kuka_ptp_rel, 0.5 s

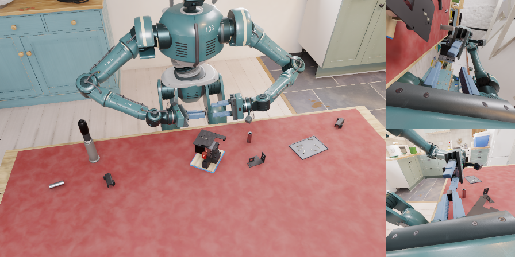R joints 59 54 -93 114 -16 32 62, 332 -14 169, -11 98 -14, 98 13 13, 11. L joints 26 54 -53 115 133 -47 -2, 326 45 177, -12 -98 -15, -12 -13 98, 42. Torso joints 391. Base. Camera 1342 -214 1029, -73 12 -68, 17 99 -1

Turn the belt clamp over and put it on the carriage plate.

R: GRIP(0.0)
L: PTP_REL {A1 0.55, A2 -1.15, A3 -1.19, A4 0.40, A5 -1.82, A6 1.76, A7 1.46}
L: GRIP(36.6)
